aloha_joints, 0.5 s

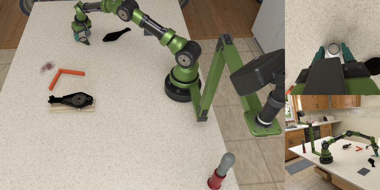R joints 35 64 -7 49 -13 57 1, 503 -416 23, 18 -26 -95, -81 -59 0, 57. Camera 249 765 891, -5 -64 -77, -100 8 0
[0.607, 1.121, -0.130, 0.861, -0.234, 0.998, 0.012, 0.60]

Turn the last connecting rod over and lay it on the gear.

[0.610, 1.132, -0.128, 0.862, -0.230, 0.983, 0.015, 0.60]
